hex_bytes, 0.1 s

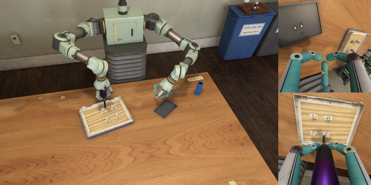R -209 1001 904, -2 100 -1, -100 -2 -1, 24, tips 0 -22 144, 17 8 144, -17 8 144. L 135 1065 964, -54 84 -11, -32 -33 -89, 12, tips 0 13 133, 12 -7 133, -12 -7 133. Base. Camera 1165, 1 73 68, 100 -2 0

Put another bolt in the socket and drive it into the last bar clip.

800800800800800800EFA8008008008008008008008008008658038138668AA65CEBC800800800800800800800800800800800800
